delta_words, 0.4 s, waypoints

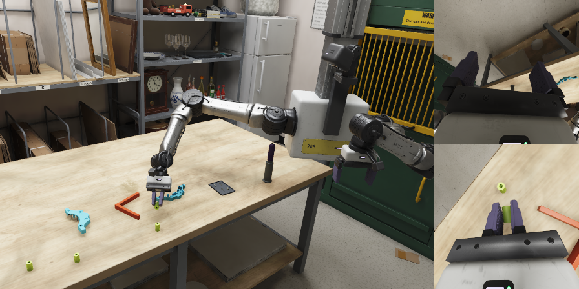R -183 754 1154, 0 71 -70, -100 0 -1, 16. L 467 498 969, 0 100 1, -100 0 2, 94. Base. Camera 834, 3 39 92, 100 -7 0

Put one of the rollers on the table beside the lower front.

R right 44 down 22 away 40 ccw 9 close 16 L right 0 B500500500
